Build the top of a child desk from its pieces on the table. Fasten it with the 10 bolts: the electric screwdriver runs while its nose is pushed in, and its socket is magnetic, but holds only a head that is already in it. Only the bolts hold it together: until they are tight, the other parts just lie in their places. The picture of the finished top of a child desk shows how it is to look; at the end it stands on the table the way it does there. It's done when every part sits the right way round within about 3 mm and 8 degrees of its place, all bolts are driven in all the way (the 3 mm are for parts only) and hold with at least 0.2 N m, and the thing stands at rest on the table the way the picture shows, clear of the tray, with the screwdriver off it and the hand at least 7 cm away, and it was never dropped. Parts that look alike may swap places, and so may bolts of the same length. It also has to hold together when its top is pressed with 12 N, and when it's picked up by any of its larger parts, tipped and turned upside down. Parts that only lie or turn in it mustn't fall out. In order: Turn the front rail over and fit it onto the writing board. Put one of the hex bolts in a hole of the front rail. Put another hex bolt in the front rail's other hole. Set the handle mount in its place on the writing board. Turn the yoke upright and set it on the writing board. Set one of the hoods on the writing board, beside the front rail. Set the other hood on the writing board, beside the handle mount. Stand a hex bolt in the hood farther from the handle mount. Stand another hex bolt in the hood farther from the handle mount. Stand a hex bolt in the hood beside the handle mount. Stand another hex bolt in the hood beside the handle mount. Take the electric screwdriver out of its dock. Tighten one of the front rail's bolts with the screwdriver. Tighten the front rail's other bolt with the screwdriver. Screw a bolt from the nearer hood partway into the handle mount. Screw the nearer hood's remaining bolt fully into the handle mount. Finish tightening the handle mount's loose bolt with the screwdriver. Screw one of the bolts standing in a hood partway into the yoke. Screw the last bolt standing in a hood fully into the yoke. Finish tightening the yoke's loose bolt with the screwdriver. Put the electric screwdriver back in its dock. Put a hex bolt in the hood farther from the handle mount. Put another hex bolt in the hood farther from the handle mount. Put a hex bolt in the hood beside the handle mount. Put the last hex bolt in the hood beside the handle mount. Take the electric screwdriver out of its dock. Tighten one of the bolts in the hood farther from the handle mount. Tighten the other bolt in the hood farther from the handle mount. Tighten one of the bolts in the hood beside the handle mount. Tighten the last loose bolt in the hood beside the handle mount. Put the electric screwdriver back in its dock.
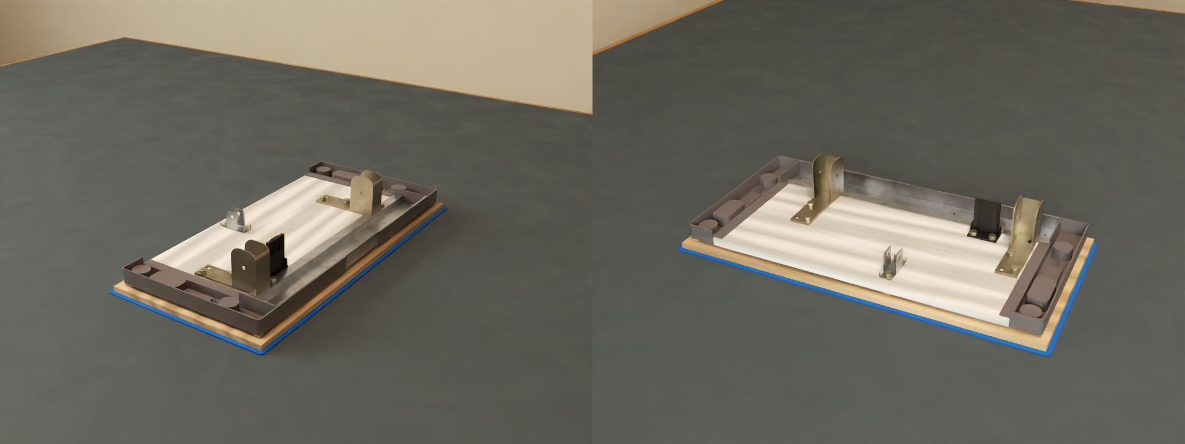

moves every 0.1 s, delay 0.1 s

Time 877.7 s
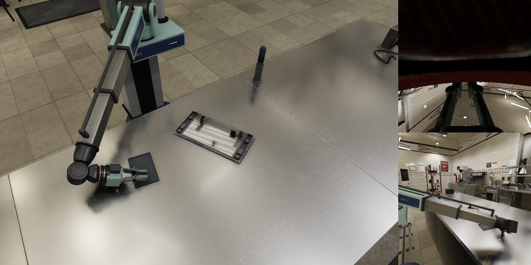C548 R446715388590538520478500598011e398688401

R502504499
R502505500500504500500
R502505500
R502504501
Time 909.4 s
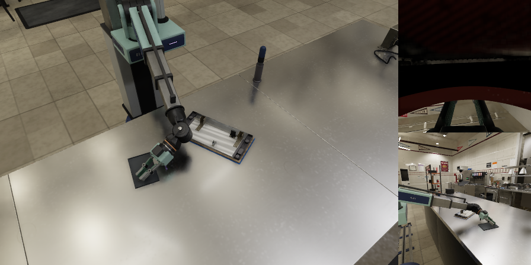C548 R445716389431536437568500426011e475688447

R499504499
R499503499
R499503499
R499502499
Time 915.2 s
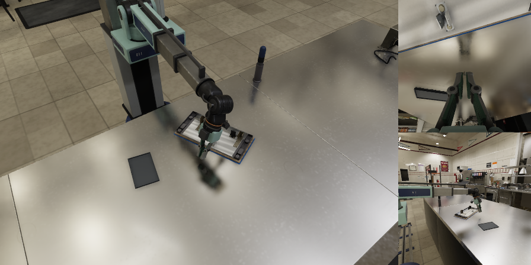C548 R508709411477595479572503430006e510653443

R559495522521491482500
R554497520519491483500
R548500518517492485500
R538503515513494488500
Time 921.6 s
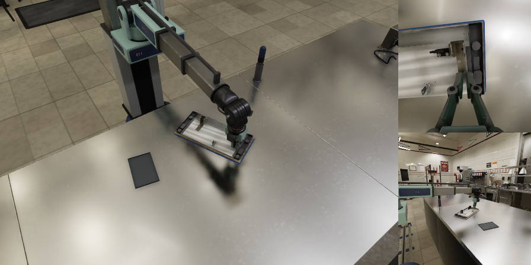C548 R538712423508599515582502443006e520654435

hold
hold
R500500500499500500500
R500500500497500499500
hold
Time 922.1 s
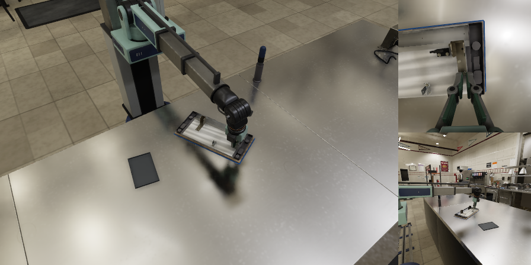C548 R538712423508599514582501443006e520654436

hold
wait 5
R500501500
R500502500
R500504500
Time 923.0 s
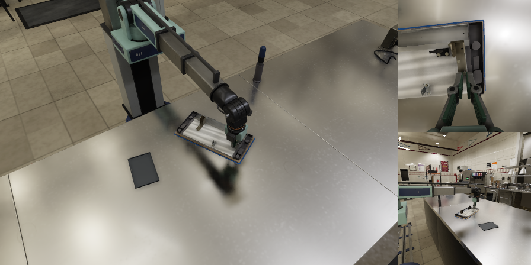C548 R538712423509599513582500443006e519654436

R500505500
R500505500
hold
hold
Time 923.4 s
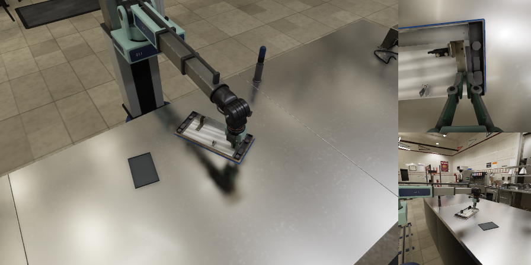C548 R538713423509599513582500443006e519656436

hold
hold
hold
hold
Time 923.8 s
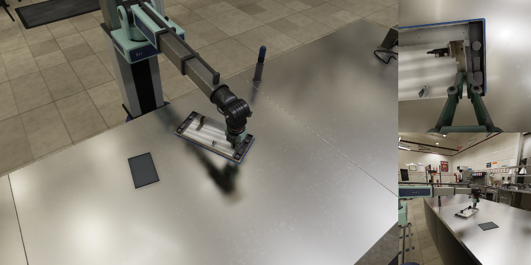C548 R538714423509599513582500443006e519656436

hold
R500500500500500500505
hold
hold
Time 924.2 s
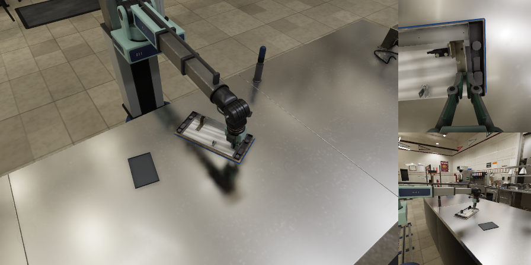C548 R538713423509599513582500443010e519656436

hold
hold
R500499500
R500497499
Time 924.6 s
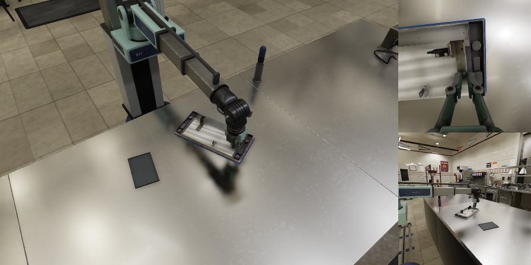C548 R538713423509599513582500443011e519656436

R500494499
R499491498
R499491498
R499493499
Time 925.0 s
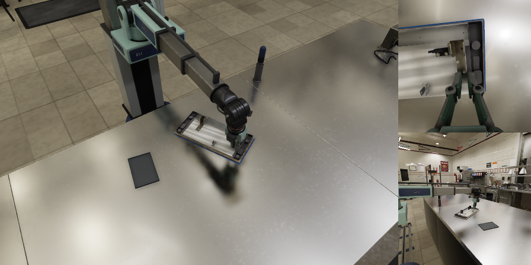C548 R537711423509599513582500443011e519654436

R500496499
R500498500
hold
hold
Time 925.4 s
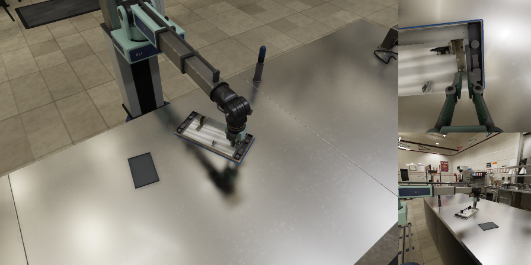C548 R537710422509599513582500443011e519653436

hold
hold
hold
hold
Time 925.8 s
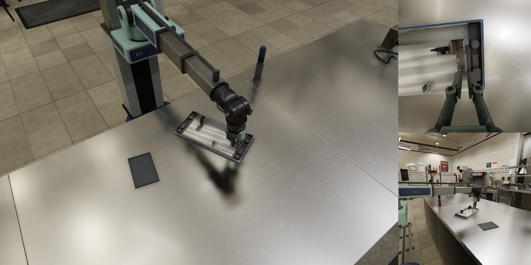C548 R537710422509599513582500443011e519653436

hold
hold
hold
hold
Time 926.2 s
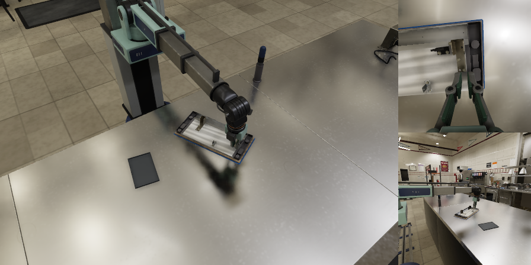C548 R537710422509599513582500443011e519653436

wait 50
R500498502500500500539
R502496505499499500500
R504491512
R507487521499498500500
R510482531499497501500
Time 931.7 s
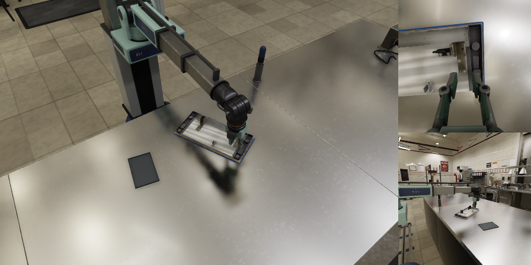C548 R538708425509599512583500444052e520650439

R514479541498496501500
R516478548498495501500
R519479554498494501500
R519481558499493502500
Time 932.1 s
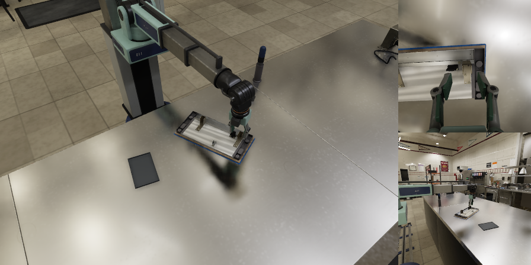C548 R543701438507599510586499448050e525644455

R520483560500493502500
R520483561500493502500
R520483560499493502500
R520482560499492501500
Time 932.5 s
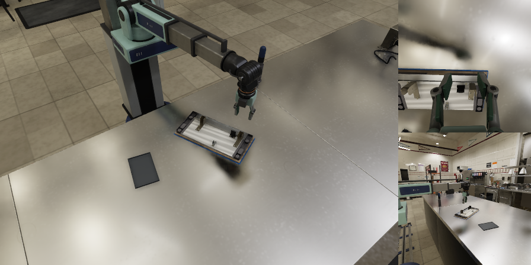C548 R549695459504599510589501455050e531639474

R520481559499492501500
R521480559498492501500
R521479559498492501500
R521478560498492500500
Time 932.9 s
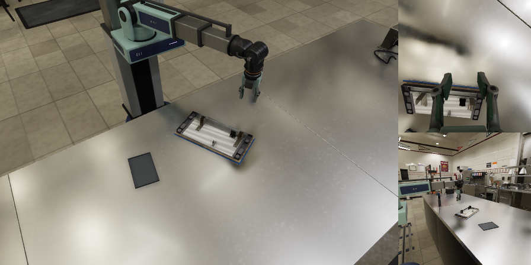C548 R556689479502600507593501464050e538633493

R520477559498492500500
R520478559498491500500
R521478558498491500500
R520478558499491500500
